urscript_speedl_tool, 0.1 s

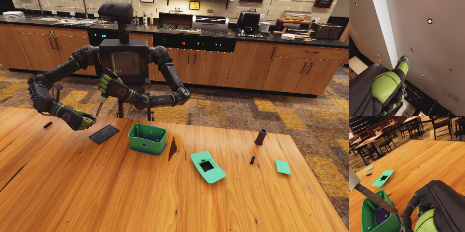R -344 542 678, 70 53 48, 55 2 -83, 0, tips 17 39 106, 19 51 108, 6 45 63, -10 43 56, -22 42 51. L -310 346 763, -82 -35 45, 22 53 82, 0, tips 54 -100 78, 22 -41 76, 5 -36 73, -11 -33 72, -28 -43 77. Base. Camera 748, 3 59 80, 100 -5 0

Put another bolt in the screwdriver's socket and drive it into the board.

speedl(in_tool([0.000, 0.000, 0.000, 0.00, 0.00, 0.00]), a=5) # right
rq_move(255) # right
set_thumb([0.000, 0.000, 0.000]) # right
set_index([0.000, 0.000, 0.000]) # right
set_middle([0.000, 0.000, 0.000]) # right
set_ring([0.000, 0.000, 0.000]) # right
set_little([0.000, 0.000, 0.000]) # right
speedl(in_tool([0.000, 0.000, 0.000, 0.00, 0.00, 0.00]), a=5) # left
rq_move(255) # left
set_thumb([0.000, 0.000, 0.000]) # left
set_index([0.000, 0.000, 0.000]) # left
set_middle([0.000, 0.000, 0.000]) # left
set_ring([0.000, 0.000, 0.000]) # left
set_little([0.000, 0.000, 0.000]) # left
set_base([0.000, 0.000, 0.00])
